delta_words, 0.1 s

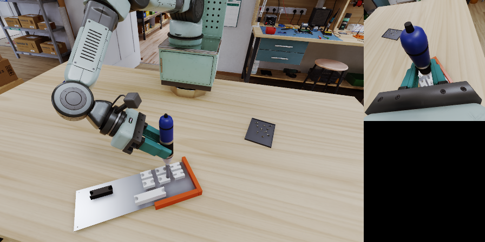R -32 344 337, 82 58 3, 3 0 -100, 32. Camera 1247, 2 61 79, 100 -3 0

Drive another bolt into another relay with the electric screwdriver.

R down 4 tipaway 0 close 32
